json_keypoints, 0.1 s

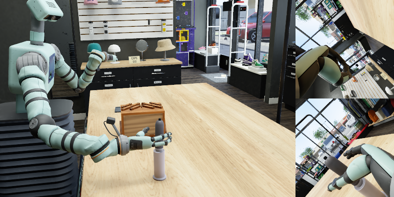R 529 -625 172, 72 69 4, 69 -72 -7, 77, tips 13 -6 105, 20 83 106, 6 85 105. L 434 398 290, 0 98 -18, -100 0 0, 0, tips 15 -34 90, 16 -43 91, 5 -36 59. Base. Camera 354 -1507 543, 16 95 -27, 99 -17 -3
{"right": {"points": [442.8, -707.7, 167.4, 495.8, -589.8, 175.5, 563.0, -659.8, 168.5], "thumb": [12.8, -5.7, 104.6], "index": [19.7, 83.4, 105.8], "middle": [5.6, 84.9, 105.0]}, "left": {"points": [433.9, 279.5, 311.3, 424.0, 397.7, 290.3, 444.0, 397.7, 290.2], "thumb": [15.0, -34.5, 89.7], "index": [16.0, -43.1, 91.4], "middle": [5.5, -36.5, 58.6]}, "base": [0.0, 0.0, 0.000]}

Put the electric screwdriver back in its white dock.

{"right": {"points": [423.4, -726.4, 171.1, 486.0, -618.5, 177.9, 534.2, -668.6, 173.0], "thumb": [12.8, 6.1, 105.7], "index": [19.7, 77.4, 106.4], "middle": [5.7, 78.2, 105.5]}, "left": {"points": [434.0, 279.7, 311.4, 424.1, 397.8, 290.3, 444.1, 397.8, 290.2], "thumb": [15.4, -35.7, 89.2], "index": [15.5, -42.6, 91.5], "middle": [5.4, -36.5, 59.0]}, "base": [0.1, -0.1, 0.000]}
